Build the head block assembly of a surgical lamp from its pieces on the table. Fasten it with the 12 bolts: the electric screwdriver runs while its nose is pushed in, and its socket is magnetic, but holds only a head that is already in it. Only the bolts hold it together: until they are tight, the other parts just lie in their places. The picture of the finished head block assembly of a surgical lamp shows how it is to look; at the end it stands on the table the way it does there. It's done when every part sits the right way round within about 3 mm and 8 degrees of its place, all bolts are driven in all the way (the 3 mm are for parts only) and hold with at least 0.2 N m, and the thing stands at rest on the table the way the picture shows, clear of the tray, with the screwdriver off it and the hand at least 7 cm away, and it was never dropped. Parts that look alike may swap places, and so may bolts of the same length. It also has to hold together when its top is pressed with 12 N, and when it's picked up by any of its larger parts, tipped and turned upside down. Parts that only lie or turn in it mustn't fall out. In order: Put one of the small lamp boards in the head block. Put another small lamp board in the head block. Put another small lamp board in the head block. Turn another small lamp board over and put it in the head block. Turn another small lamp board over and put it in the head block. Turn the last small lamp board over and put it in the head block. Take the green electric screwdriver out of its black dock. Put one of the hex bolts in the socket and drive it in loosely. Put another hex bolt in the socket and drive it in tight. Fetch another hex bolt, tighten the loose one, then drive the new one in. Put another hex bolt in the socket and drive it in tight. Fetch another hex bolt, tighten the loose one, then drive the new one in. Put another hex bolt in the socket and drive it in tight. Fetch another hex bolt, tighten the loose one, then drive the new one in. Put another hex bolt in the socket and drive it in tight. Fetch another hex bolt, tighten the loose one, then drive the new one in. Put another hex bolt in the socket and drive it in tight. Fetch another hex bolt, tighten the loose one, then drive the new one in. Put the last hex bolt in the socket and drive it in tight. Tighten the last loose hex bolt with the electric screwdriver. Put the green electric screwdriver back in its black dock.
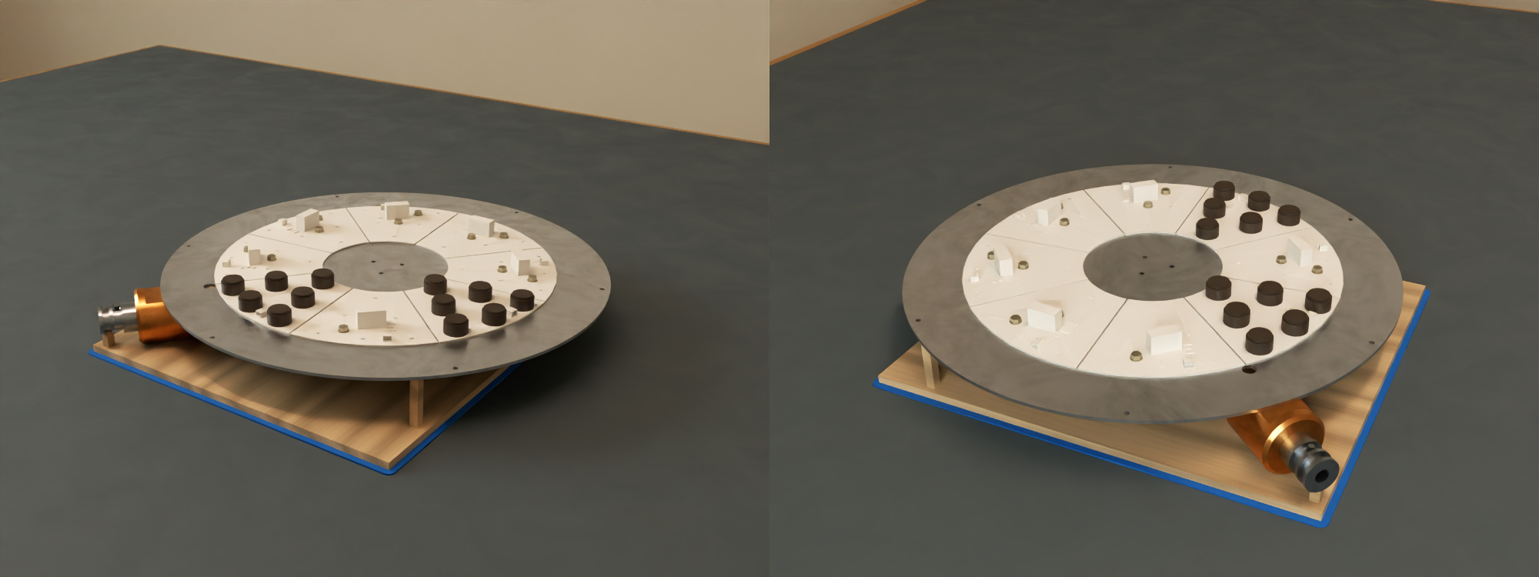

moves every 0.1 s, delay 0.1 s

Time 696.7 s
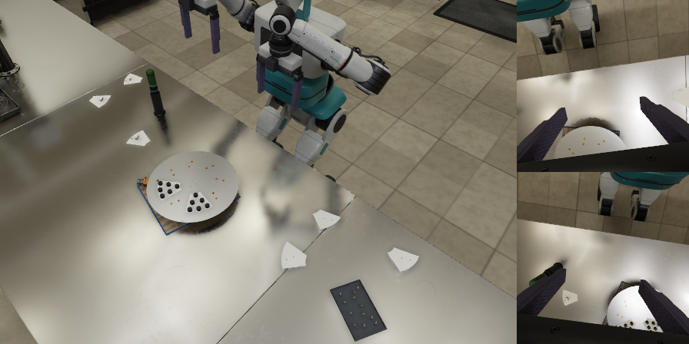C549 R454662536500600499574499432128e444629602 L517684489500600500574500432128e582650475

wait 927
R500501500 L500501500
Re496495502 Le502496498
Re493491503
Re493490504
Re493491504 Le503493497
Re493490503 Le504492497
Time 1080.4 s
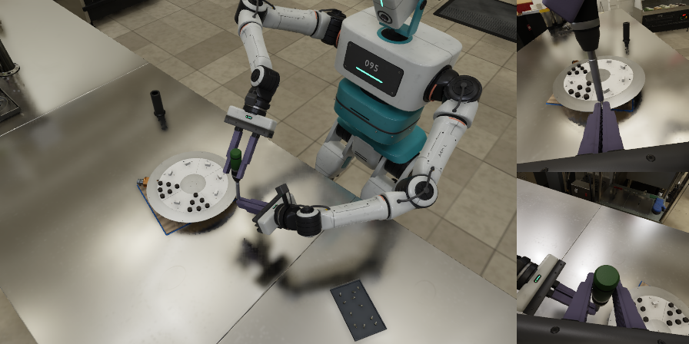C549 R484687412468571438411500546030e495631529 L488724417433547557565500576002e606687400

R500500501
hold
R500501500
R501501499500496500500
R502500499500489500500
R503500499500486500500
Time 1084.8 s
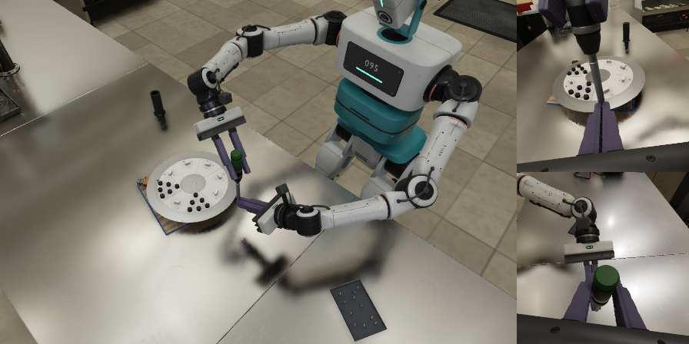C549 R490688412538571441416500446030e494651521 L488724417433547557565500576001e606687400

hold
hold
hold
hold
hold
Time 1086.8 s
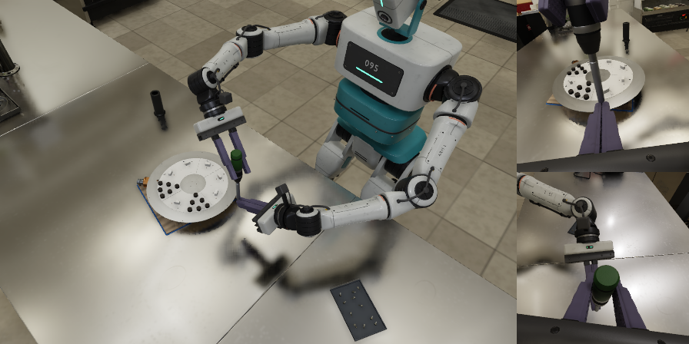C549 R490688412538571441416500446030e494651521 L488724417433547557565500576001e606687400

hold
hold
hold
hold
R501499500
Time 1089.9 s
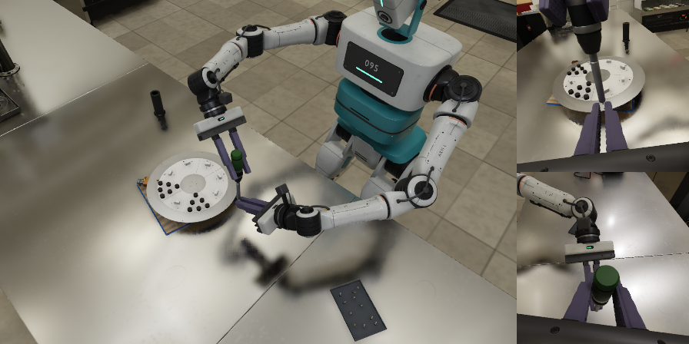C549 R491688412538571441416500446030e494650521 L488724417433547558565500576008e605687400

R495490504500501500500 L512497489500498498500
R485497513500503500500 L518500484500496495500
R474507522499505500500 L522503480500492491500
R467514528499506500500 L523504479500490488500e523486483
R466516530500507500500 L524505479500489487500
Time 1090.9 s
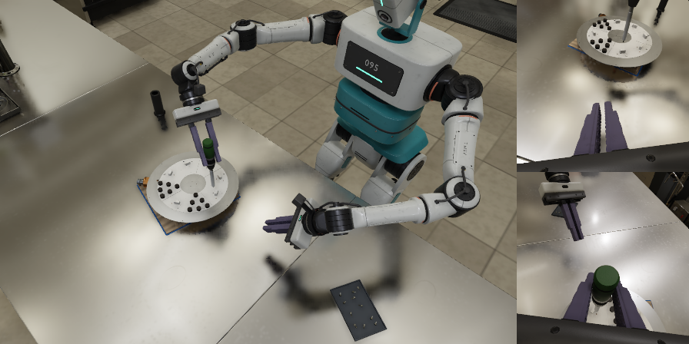C549 R468698432528571435408500460030e489655539 L510728397440571537534481592008e623676388

R499515501 L526506478500489486500
R500509500 L525506478500489486500
L525506479500489486500
L527506478500488486500
L527505478500488486500
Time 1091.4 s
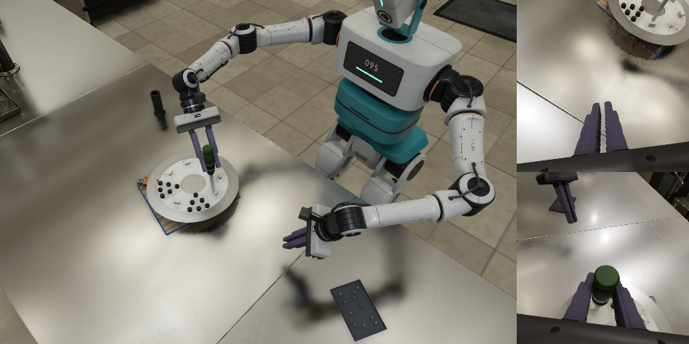C549 R467704432528571435408500461030e489659540 L524732384454585525507475597008e628670385

L526505479500489485500
L526505479500489485500
L526505480500488486500
L527505480499488486500
L527504480499489486500
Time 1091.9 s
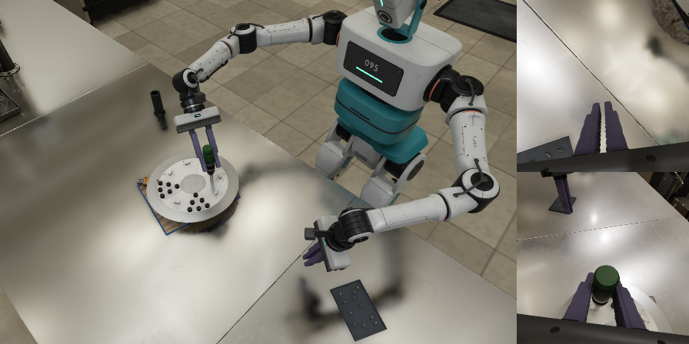C549 R467704432528571435408500461030e489659540 L539735372474595516478478595008e628665384

L527504480500489486500
L527504480500488486500
L526504480500488486500
L527504480500489486500
L526504481500489486500
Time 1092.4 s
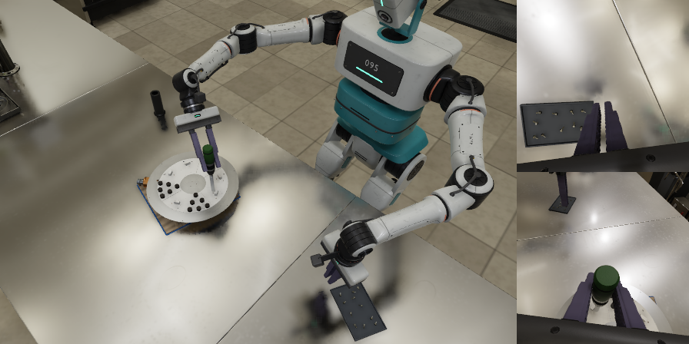C549 R467704432527571435408500461030e489659540 L554737361497599513452487587008e624662385

L525506482500489487500
L522508484499491489500
L516512489499494492500
L510515494500496495500
L504517497
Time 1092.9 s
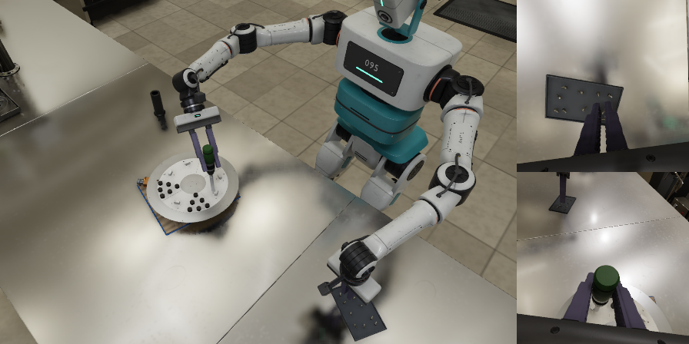C549 R467704432527571435408500461030e489659540 L565742353514598514437498578008e615663387

L501516498499500499500
L500509500
L500502500
hold
hold
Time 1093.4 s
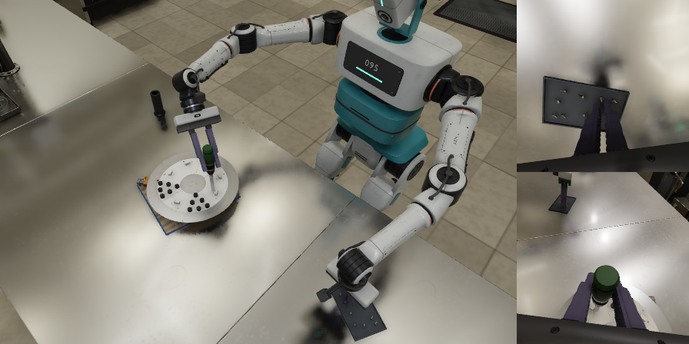C549 R467704432528571435408500461030e489659540 L566747352516598513436500577008e612666389

hold
hold
L500500500
hold
hold
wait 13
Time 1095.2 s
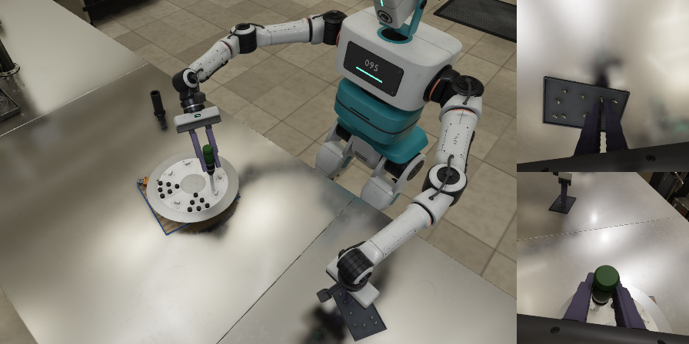C549 R467704432528571435408500461030e489659540 L566747352516598513436500577008e613666389

hold
hold
hold
hold
hold
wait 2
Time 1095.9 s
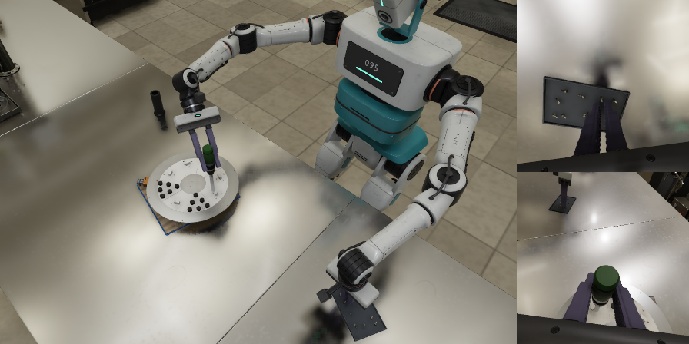C549 R467704432528571435408500461030e489659540 L566747352516598513436500577008e613666389

hold
hold
hold
hold
hold
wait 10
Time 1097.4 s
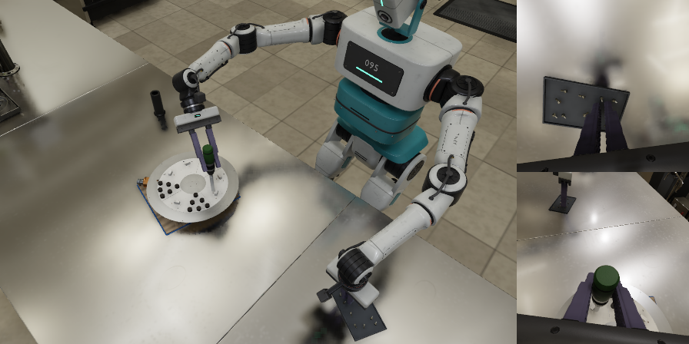C549 R467704432528571435408500461030e489659540 L566747352516598513436500577008e613666389

hold
hold
hold
hold
hold
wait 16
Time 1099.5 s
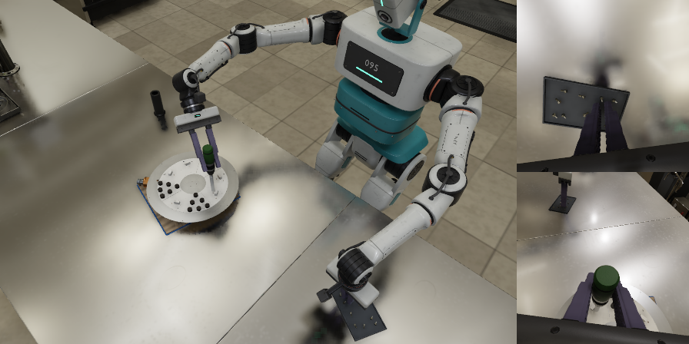C549 R467704432528571435408500461030e489659540 L566747352516598513436500577008e613666389

hold
hold
hold
hold
hold
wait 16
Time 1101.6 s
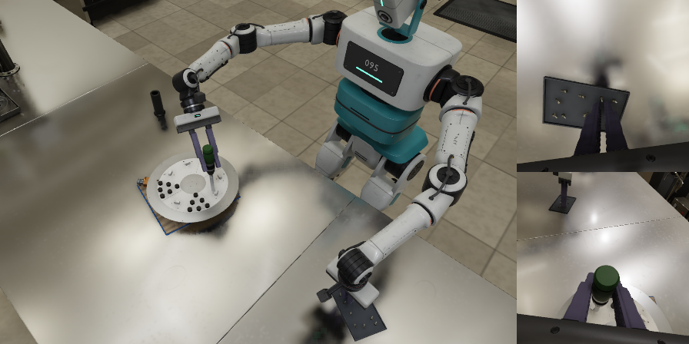C549 R467704432528571435408500461030e489659540 L566747352516598513436500577008e613666389

hold
hold
hold
hold
hold
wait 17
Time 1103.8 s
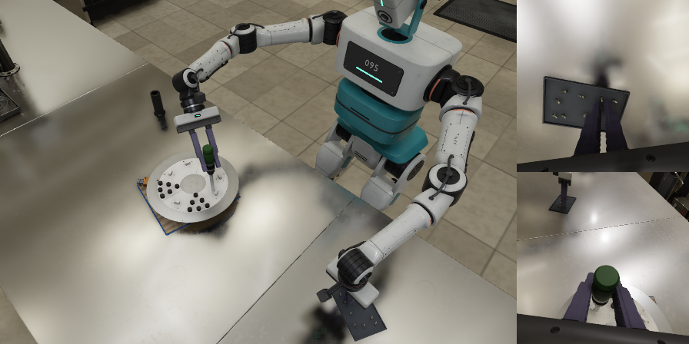C549 R467704432528571435408500461030e489659540 L566747352516598513436500577008e613666389

hold
hold
hold
hold
hold
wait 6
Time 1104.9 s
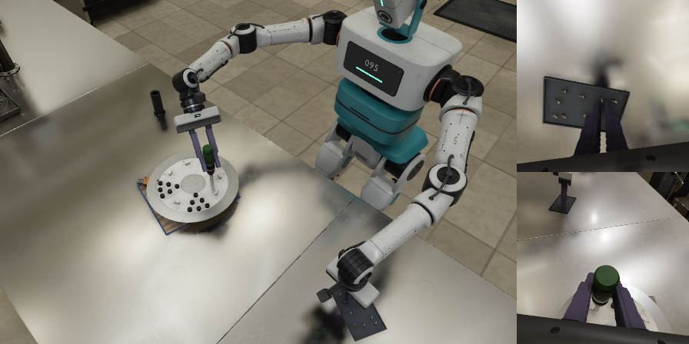C549 R467704432528571435408500461030e489659540 L566747352516598513436500577008e613666389

hold
hold
hold
hold
hold
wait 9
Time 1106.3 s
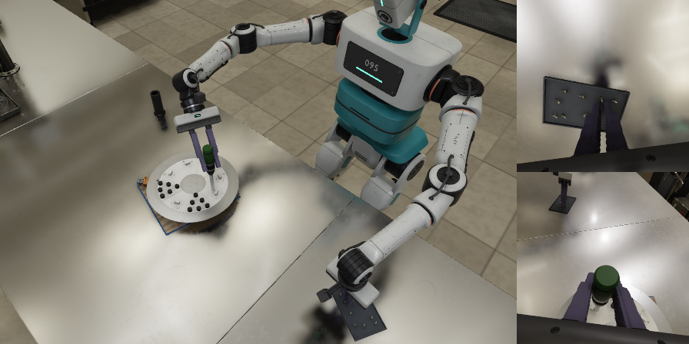C549 R467704432528571435408500461030e489659540 L566747352516598513436500577008e613666389

hold
hold
hold
hold
hold
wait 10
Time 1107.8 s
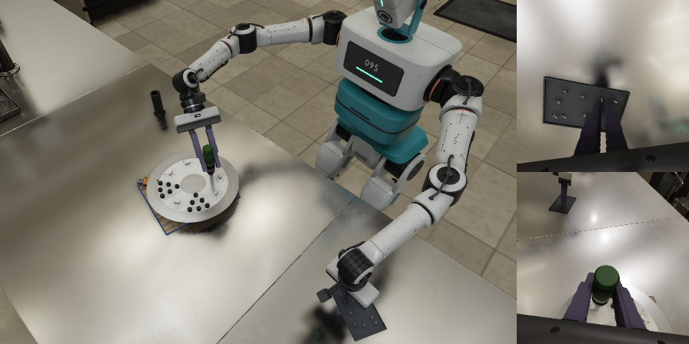C549 R467704432528571435408500461030e489659540 L566747352516598513436500577008e613666389

L500501500500499500500
R499501500 L499504500500496500500
R499502500 L499506501501494500500
R500502500 L499506501
R501501500 L500505500
R501501501 L500503500
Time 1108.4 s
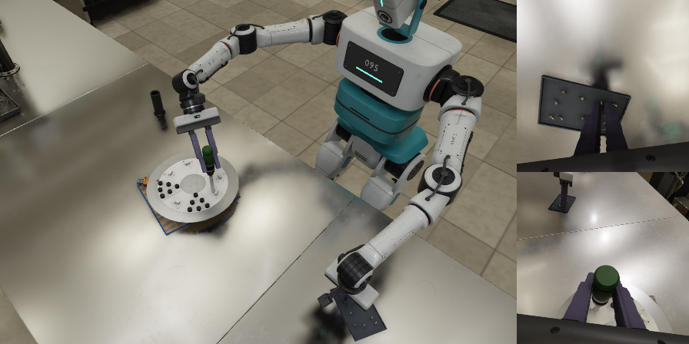C549 R467705432528571435408500461030e489659540 L565749352515598515432499573008e611668390

R500501501
R499501500
hold
R500500499
R501500499
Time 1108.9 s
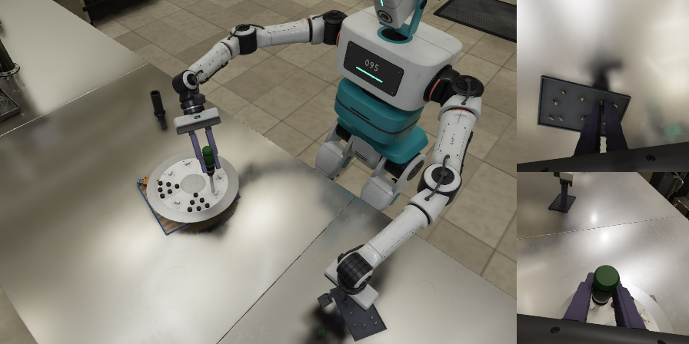C549 R467706432528571435408500461030e489660540 L565749352515598515432499573008e610668390

R501501500
R500502500
R499503500
R500502500
hold
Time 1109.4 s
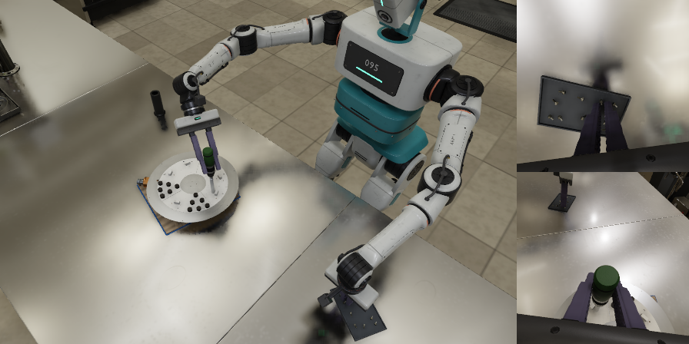C549 R467707432528571435408500461030e489660540 L565749352515598515432499573008e610668390

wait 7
L500501500500500500492
R500502500
R499503500
R499505500
R500506500
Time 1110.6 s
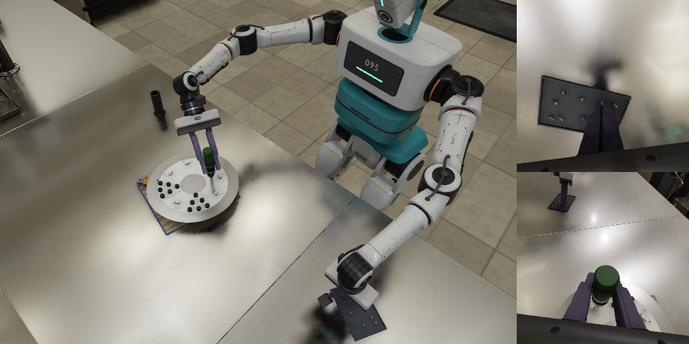C549 R467707432528570435408500461030e489660540 L565749352515598515432499573002e611668390

R500506500
R500506500
R499506500
hold
hold
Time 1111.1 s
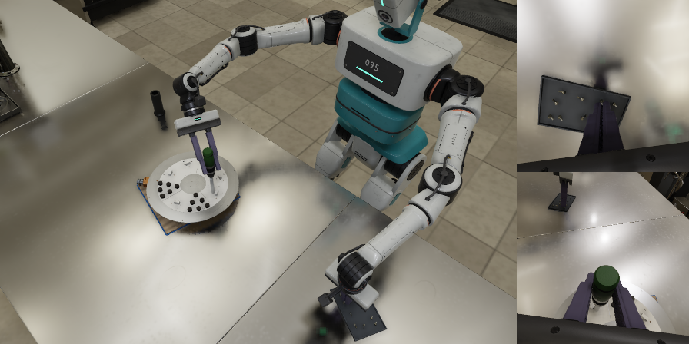C549 R467707432528570434408500461030e489661540 L565749352515598515432499573002e611668390

R500506500
hold
hold
hold
hold
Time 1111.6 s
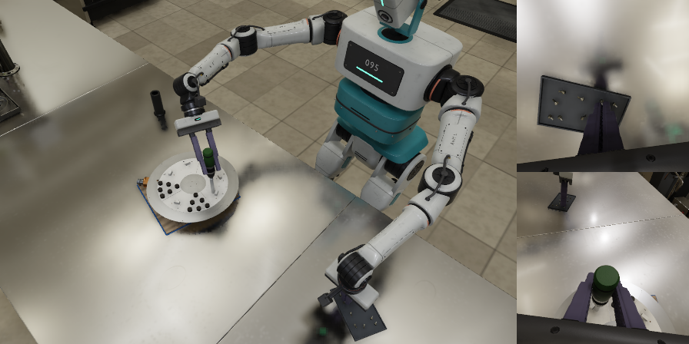C549 R467708432528570435408499461030e489661540 L565749352515598515432499573002e611668390

hold
hold
R500504500
R500502500
R500500500
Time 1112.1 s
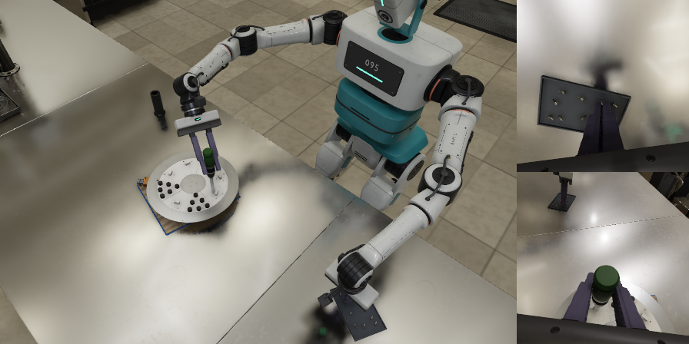C549 R467708432527570435408499461030e489661540 L565749352515598515432499573002e611668390

R500499500
hold
hold
hold
hold
R500500500
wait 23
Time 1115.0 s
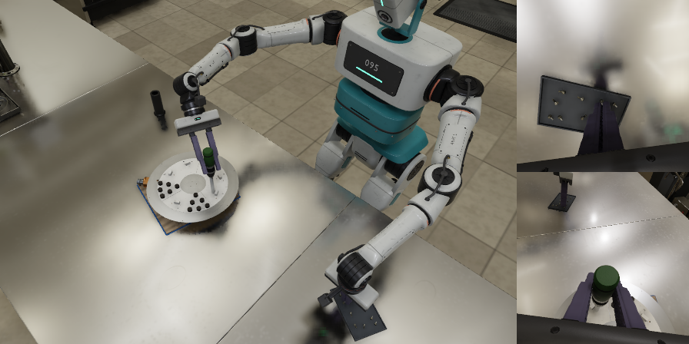C549 R467707432527571435408499461030e489660540 L565749352515598515432499573002e611668390

hold
L500499500
L500491500
L498482501500501501500
L492478506500503504500
L486480511500506507500
L479486516500509511500
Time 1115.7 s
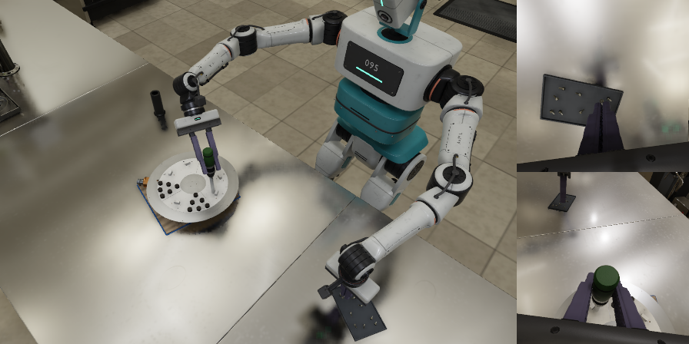C549 R467707432528571435408500461030e489660540 L563742354511598514434497575002e614664388

L474492519500511513500
L473495521500512514500
L472496522500512514500
L471496522500512515500
L471495522500513515500
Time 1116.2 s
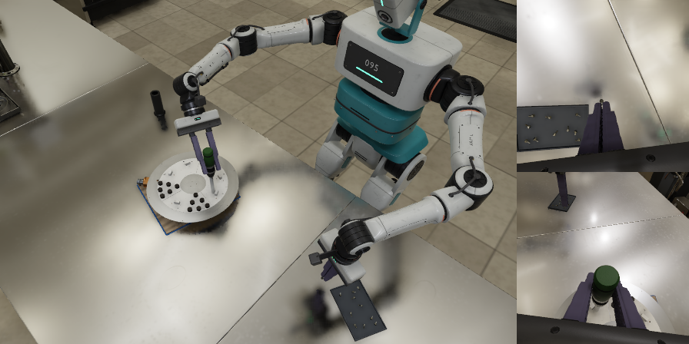C549 R467707432528571435408499461030e489660540 L548738365490599513455484588002e624663385

L471495522500513515500
L471495522500512514500
L472495522500512514500e504503499
R500498500e500498500 L472494522500512515500
R500491500 L472493522500512515500
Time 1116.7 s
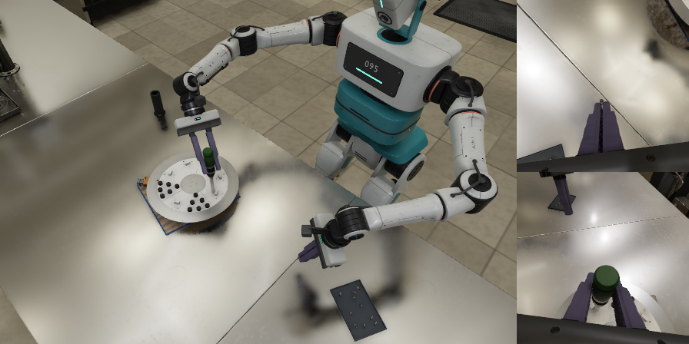C549 R467707432528571435408500461030e489661540 L533735378467593518483476596002e627666384

R500482499500501500500 L472494522500512514500
R502474498500503500500 L472495523499513514500
R504472495500506500500 L473494522499512515500
R507476491500511500500 L473494522500512515500
R511482487500515500500 L473494523500512515500
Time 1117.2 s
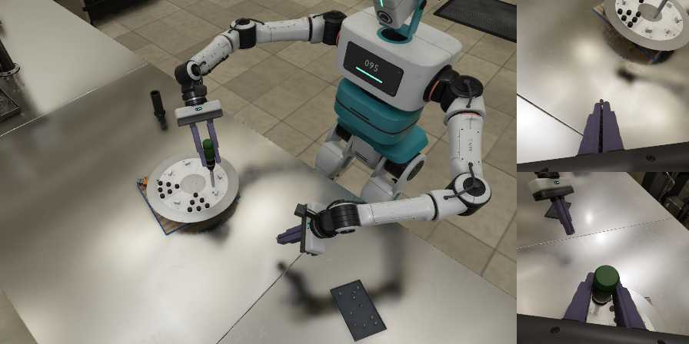C549 R468696431523571433405500468030e489655541 L517732390448581528513476596002e626670385

R512485486500516500500 L473494524500512514500
R512486486500517500500 L474494523500512514500
R512486486500517500500 L474493523499512515500
R512486487500517499500 L475493524499512515500
R512486488500517499500e505474493 L474493524500512514500
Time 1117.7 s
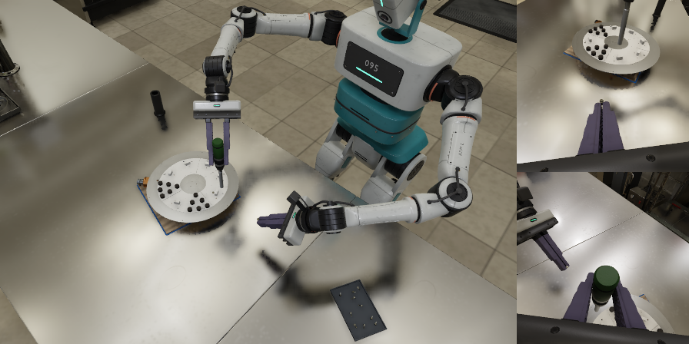C549 R475688423500571430400499499030e489646545 L502728404436565541542484589002e620678389

R512487488500517500500 L475494524500512514500
R512487488500517500500 L476493522499512514500
R513487487500517500500 L479494519499510513500
R512488488500517499500 L485496515500507509500
R511491490500516499500 L490498510500505506500
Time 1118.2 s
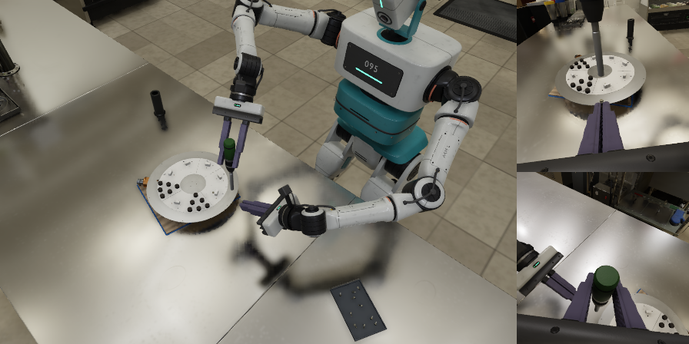C549 R481681416477571433405499531030e492633537 L490725416433548556562497578002e609686397

R508497492500512500500 L495498504
R505504495499507500500
R502510498499504500500
R501512500
R501507500
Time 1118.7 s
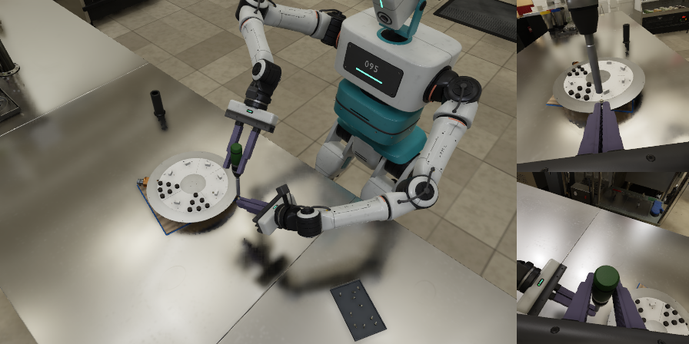C549 R484683412467570437411500546030e496629530 L488724418433546558565500576002e606687399

R500502500
hold
hold
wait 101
R501501500500498500500
R501503500500497500500
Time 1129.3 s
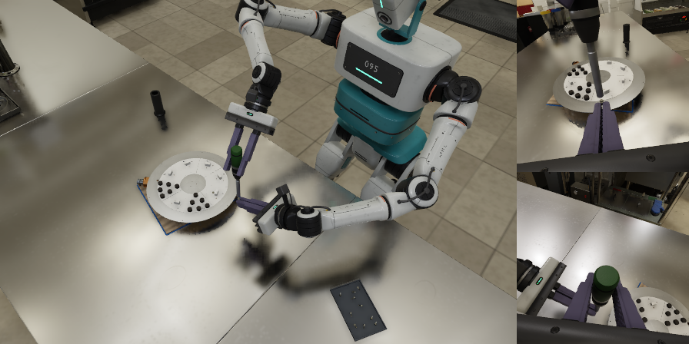C549 R484684412467571437411500546030e496630529 L488724417433546558565500576002e606687399

R501504501500496500500
R501504500500495500500
R501503500
R500502500500499500500
hold
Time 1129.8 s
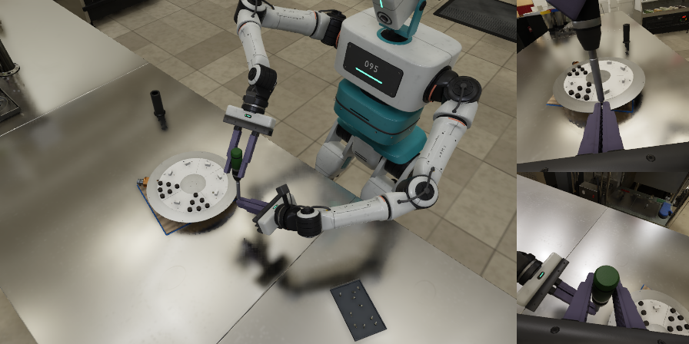C549 R485687412471571435408500540030e494632531 L488724417433546558565499576002e606687399

R501500500
R501500501
hold
hold
R500500500
R500500500500496500500
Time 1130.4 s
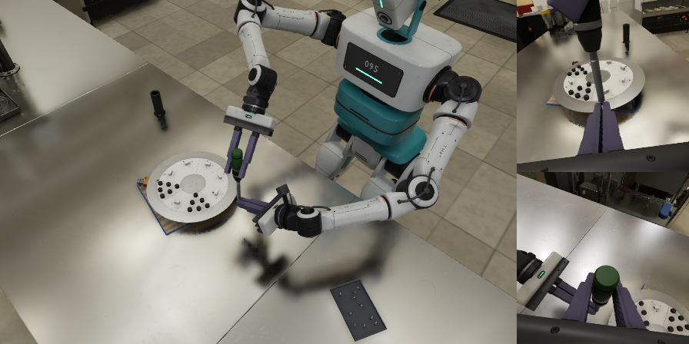C549 R485687412471570435408500540030e494632531 L488724417433546558565499576002e606687399

R502500500500490500500
R502499500500487500500
R503500499500486500500
R503500499500486500500
R503499499500487500500
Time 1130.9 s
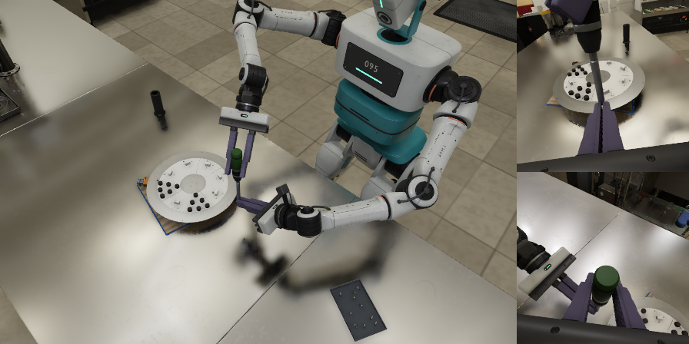C549 R486687412484571431403500523030e492636534 L488724418432546558565500576002e606687399

R503498500500487500500
R504499500500487500500e498508501
R503499500500490500500
hold
hold
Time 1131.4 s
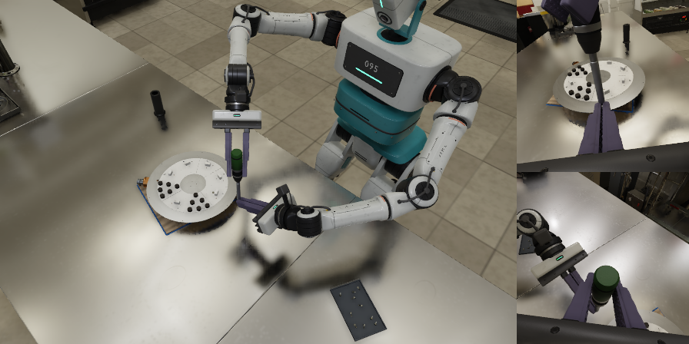C549 R487687411500570429400500499030e491641535 L488724417432546558565500576001e606687399

hold
hold
R500499501
hold
hold
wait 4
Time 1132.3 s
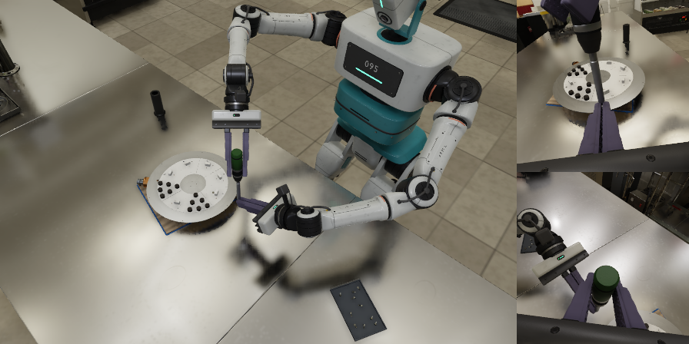C549 R487687412501570429400500499030e491641535 L488724417433546558565500576001e606687399

hold
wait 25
R500500501500502500500
R499500501500504500500
R500500500500503500500
R500500500
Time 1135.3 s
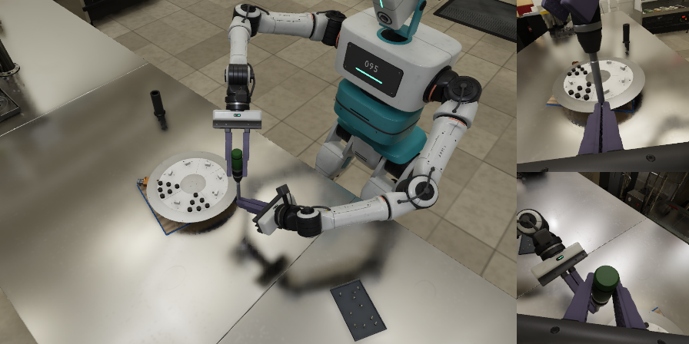C549 R487687412498570429400500502030e491640535 L488724417433546558565500576001e606687399

hold
hold
hold
hold
hold
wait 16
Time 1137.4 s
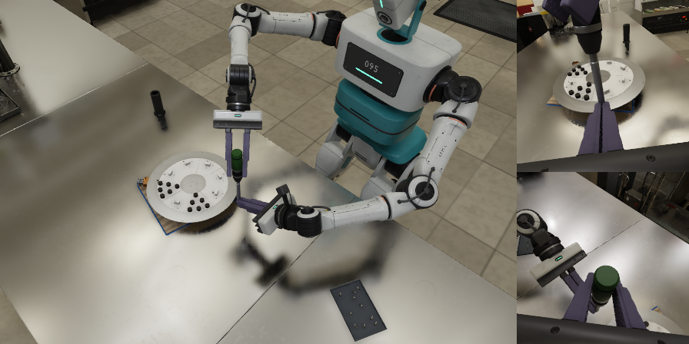C549 R487687412498570429400500503030e491640535 L488724417432546558565500576001e606687399

hold
hold
L500500501500500500514
L500500501500500500507
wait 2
R500498500 L502500499
R499494501 L507499494
R497491503 L513498488498500499500
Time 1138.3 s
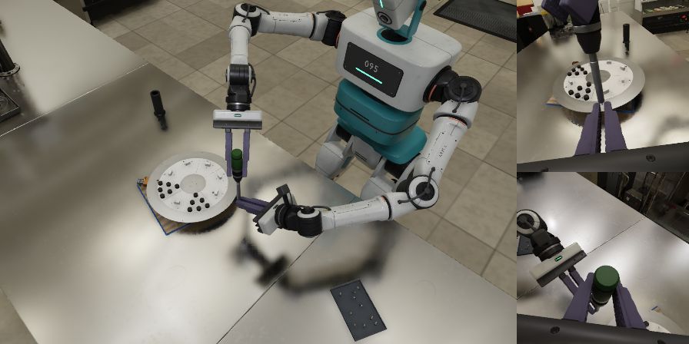C549 R487687412498570429400500503030e491640535 L488724417433546558565500576007e606687399

R489497509 L523501478495502496500
R480506515500499500500 L532505469492503493500
R471514521 L536508464489503490500
R468518523501498500500 L538509462488504489500
R470519522 L539509460488505488500
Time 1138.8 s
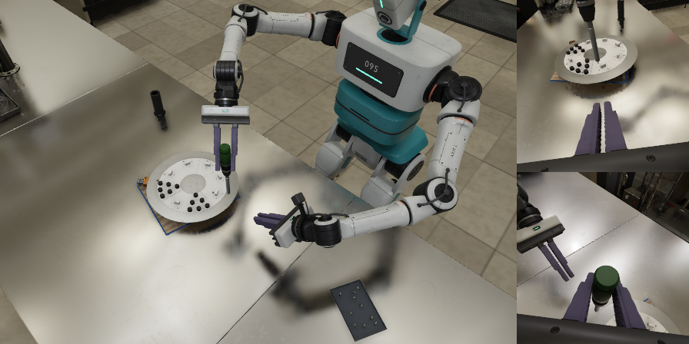C549 R477690419499571429400500501030e490643541 L504726402441561552568503574007e614682393

R476518518500499500500 L539510460488504488500
R485519512 L539509460487504489500
R492520507 L539508459487504489500
R498518502 L539508459488504488500
R500515501 L539508459488504488500
